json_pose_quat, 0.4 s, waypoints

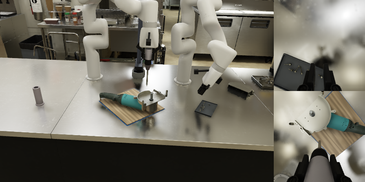R 367 63 293, 18 0 -98, -4 -100 -1, 37. L 354 394 90, -1 -40 -91, -99 15 -5, 15. Camera 1468 48 674, -88 -3 -48, -5 100 3
{"right": {"position": [0.367, 0.063, 0.293], "rotation": [0.003, -0.996, 0.019, -0.090], "gripper": 0.037}, "left": {"position": [0.354, 0.394, 0.090], "rotation": [0.138, 0.635, -0.744, 0.154], "gripper": 0.015}}

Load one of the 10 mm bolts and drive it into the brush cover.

{"right": {"position": [0.413, -0.032, 0.304], "rotation": [0.002, -0.996, 0.008, -0.092], "gripper": 0.000}, "left": {"position": [0.384, 0.454, 0.069], "rotation": [0.011, 0.608, -0.794, 0.013]}}
